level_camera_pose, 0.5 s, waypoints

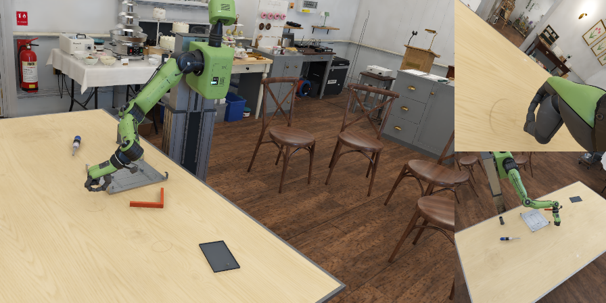R -392 849 1369, -20 98 6, -89 -16 -42, 0, tips 17 39 106, 19 51 108, 7 44 64, -10 42 57. Base. Camera 1657, 6 40 91, 99 -15 0
R402712592480598506411484458000t500500500i500500500m500500500r500500500 B500500500

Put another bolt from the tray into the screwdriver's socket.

R402712592479598506411483458000t500503498i500497498 B359513388
